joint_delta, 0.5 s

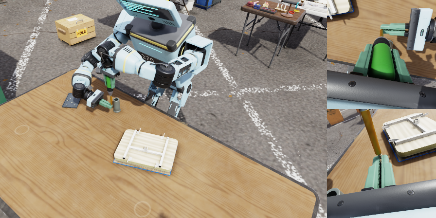R joints 66 34 -55 85 127 -67 95, 463 -46 130, -26 94 -23, 96 27 0, 3. L joints 119 6 -81 88 95 -100 83, 459 -37 285, 0 1 -100, 2 -100 -1, 33. Torso joints 430. Base. Camera 1232 803 1094, -64 -40 -65, -58 81 7

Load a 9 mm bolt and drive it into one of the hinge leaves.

R495497504495507497492503 L493503496504494505499490 B500500500
